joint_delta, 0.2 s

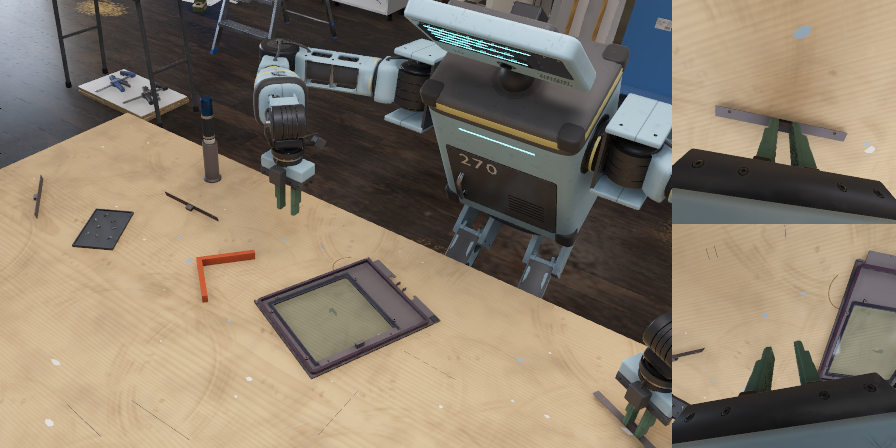R joints 127 73 -94 122 92 -90 49, 425 -349 132, 1 0 -100, 0 100 0, 29. L joints 108 79 -92 108 83 -78 3, 438 450 25, -1 0 -100, 46 89 0, 17. Torso joints 354. Base. Camera 1369 431 989, -66 -46 -59, -59 81 4

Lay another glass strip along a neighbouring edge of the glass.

R520500474499502509499500 L524497519523516457522483 T501 B500500500
